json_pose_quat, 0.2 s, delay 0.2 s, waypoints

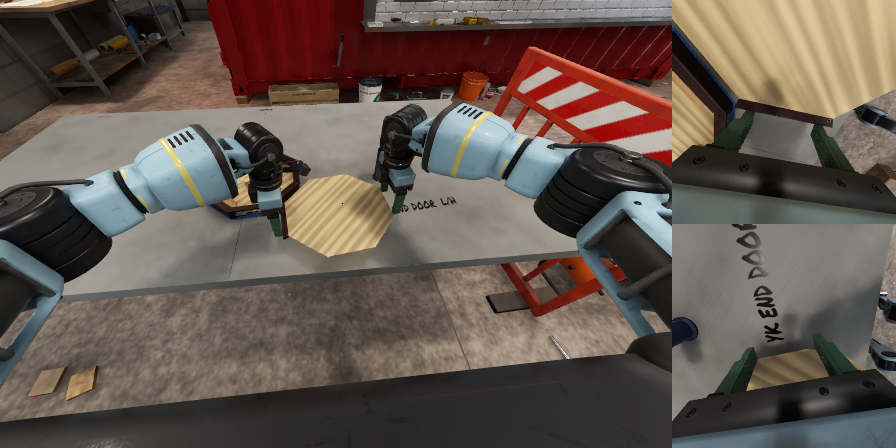R 635 -199 79, 0 -4 -100, -99 -14 1, 79. L 591 113 76, -1 4 -100, -99 -14 1, 80. Base. Head -5 51. Camera 198 -7 522, 63 -6 -78, -9 -100 0
{"right": {"position": [0.635, -0.199, 0.079], "rotation": [0.016, 0.755, -0.656, 0.013], "gripper": 0.079}, "left": {"position": [0.591, 0.113, 0.076], "rotation": [0.011, -0.755, 0.655, 0.018], "gripper": 0.080}, "base": [0.000, 0.000, 0.000], "head": [-0.090, 0.888]}

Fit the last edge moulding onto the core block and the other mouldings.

{"right": {"position": [0.633, -0.185, 0.080], "rotation": [0.003, 0.756, -0.655, 0.000]}, "left": {"position": [0.591, 0.101, 0.078], "rotation": [-0.001, -0.755, 0.655, 0.004]}, "base": [0.048, 0.066, -0.001]}
